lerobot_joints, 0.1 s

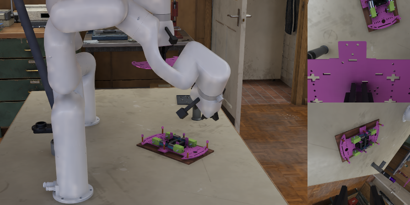R joints 2 -3 -11 128 50 73 117, 481 -233 235, 1 75 -66, -50 58 64, 34. L joints 32 -28 -15 129 -7 78 -44, 393 248 310, 0 0 -100, -90 -43 0, 7. Camera 208 -1636 709, 8 95 -30, 100 -8 0
{"right_j1.pos": 2.1, "right_j2.pos": -3.3, "right_j3.pos": -11.3, "right_j4.pos": 128.5, "right_j5.pos": 49.6, "right_j6.pos": 73.0, "right_j7.pos": 117.2, "right_grip.pos": 38, "left_j1.pos": 32.3, "left_j2.pos": -27.6, "left_j3.pos": -14.6, "left_j4.pos": 128.6, "left_j5.pos": -7.0, "left_j6.pos": 78.2, "left_j7.pos": -44.0, "left_grip.pos": 8}

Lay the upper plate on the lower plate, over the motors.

{"right_j1.pos": 2.1, "right_j2.pos": -3.3, "right_j3.pos": -11.3, "right_j4.pos": 128.5, "right_j5.pos": 49.6, "right_j6.pos": 73.0, "right_j7.pos": 117.3, "right_grip.pos": 38, "left_j1.pos": 37.1, "left_j2.pos": -24.5, "left_j3.pos": -12.5, "left_j4.pos": 126.6, "left_j5.pos": -5.5, "left_j6.pos": 77.4, "left_j7.pos": -51.6, "left_grip.pos": 0}
